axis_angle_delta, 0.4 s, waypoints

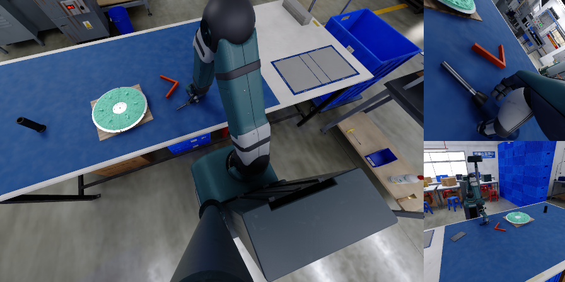R 541 79 24, 3 -11 -99, 96 29 0, 56, tips 15 11 124, 21 82 125, 5 82 125. Base. Camera -7 155 716, 34 -12 -93, -33 -95 0

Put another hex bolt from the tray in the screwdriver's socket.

position: 0.0 0.0 2.3; rotation: -0.77 -0.35 -0.53 0.1; gripper: 5.9; thumb: 0.0 -0.1 0.1; index: 0.0 0.2 0.0; middle: -0.1 0.2 0.0
base: 0.0 0.0 0.0
